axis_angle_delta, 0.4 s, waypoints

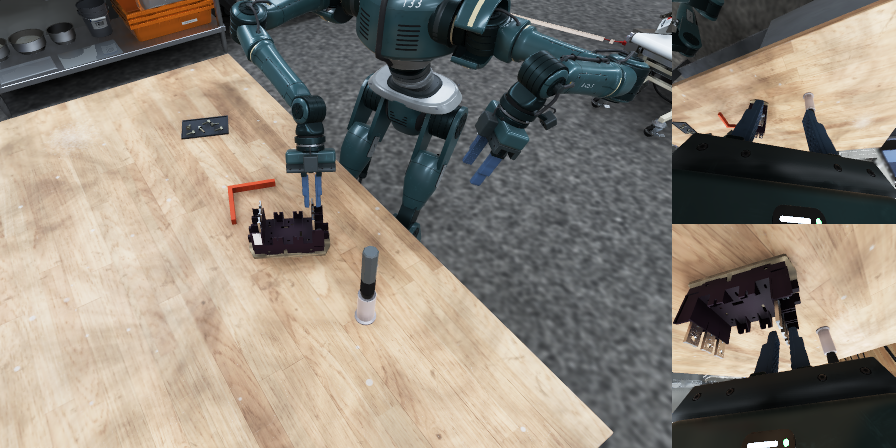R 547 84 894, 40 32 -86, -64 77 0, 15. L 409 389 1059, 26 -25 -93, 79 61 5, 56. Base. Camera 1113 580 1654, -53 -40 -75, -60 80 0

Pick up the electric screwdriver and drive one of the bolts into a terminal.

right position: -1.4 -4.8 2.0; rotation: 0.10 0.59 -0.80 6.4; gripper: 1.3
left position: 4.0 -2.0 2.0; rotation: 0.79 -0.20 -0.58 16.0; gripper: 5.6
base: 0.0 0.0 0.0
